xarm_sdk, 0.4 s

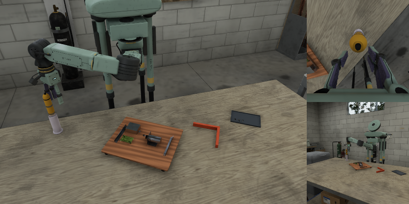R 421 -407 180, 0 0 -100, -81 -58 0, 56. Base. Camera 1392 -207 779, -78 22 -58, 28 96 -1
arm.set_servo_cartesian([421.2, -407.0, 180.0, -179.8, 0.2, -54.6])
arm.set_gripper_position(397)
base.move(0.0, 0.0, 0.0)

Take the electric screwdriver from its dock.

arm.set_servo_cartesian([441.8, -434.1, 174.2, -179.8, 0.1, -54.6])
